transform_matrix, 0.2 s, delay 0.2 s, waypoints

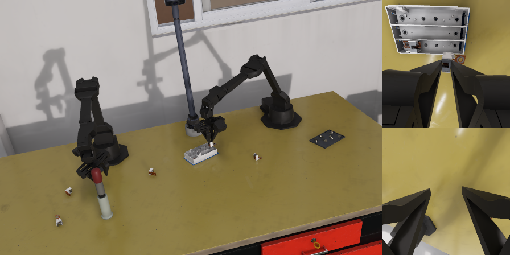R 382 -498 96, -23 13 -97, 52 -82 -23, 45. L 263 22 88, 0 -2 -100, -32 95 -2, 12. Camera 1875 -343 1095, -86 15 -49, 23 97 -10
right matrix: 0.824 0.519 -0.229 0.382 0.554 -0.823 0.128 -0.498 -0.122 -0.232 -0.965 0.096; gripper: 0.045
left matrix: -0.948 -0.319 -0.005 0.263 -0.319 0.948 -0.021 0.022 0.011 -0.018 -1.000 0.088; gripper: 0.012

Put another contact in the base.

right matrix: 0.800 0.541 -0.260 0.366 0.543 -0.837 -0.070 -0.582 -0.255 -0.085 -0.963 0.074
left matrix: -0.942 -0.335 -0.004 0.263 -0.335 0.942 -0.010 0.024 0.007 -0.008 -1.000 0.088; gripper: 0.002
